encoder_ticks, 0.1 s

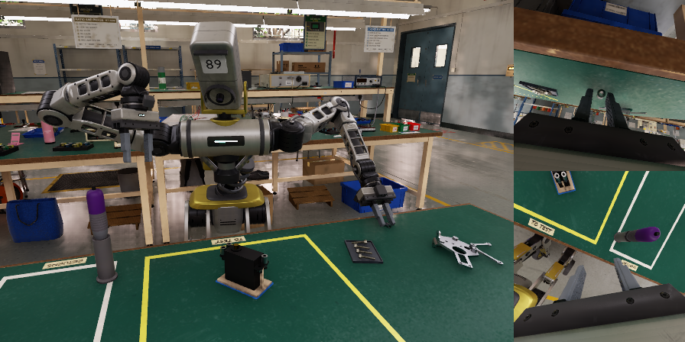R joints 142 64 -98 129 -61 100 18, 306 -230 1029, 24 1 -97, 72 -67 18, 52. L joints 68 135 -112 128 -109 1 -173, 241 502 777, 76 8 -64, -9 100 1, 24. Torso joints 274. Base. Camera 1174 -16 1234, -95 10 -28, 11 99 -1
3663,2780,930,3514,1356,3181,2249,52,2817,3583,776,3509,812,2056,74,24,274,0,0,2048

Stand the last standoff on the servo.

3663,2780,930,3514,1356,3181,2249,52,2823,3584,773,3510,811,2061,74,11,275,0,0,2048
